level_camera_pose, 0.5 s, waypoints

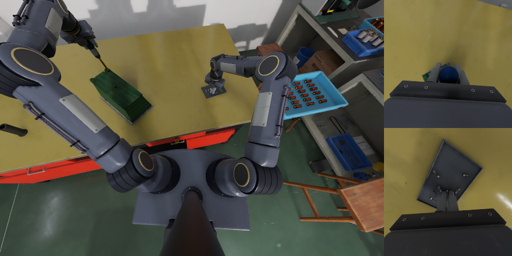R 137 694 558, 0 100 0, 83 0 -56, 5. L -497 423 619, -19 88 44, 93 1 38, 35. Base. Camera 1469, 0 92 39, 100 0 0
R534674389500600500583500444005 L376606405481588544593501538035 B500500500

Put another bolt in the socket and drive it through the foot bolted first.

R534673389500600500583500444007 L376606405481588544593501538000
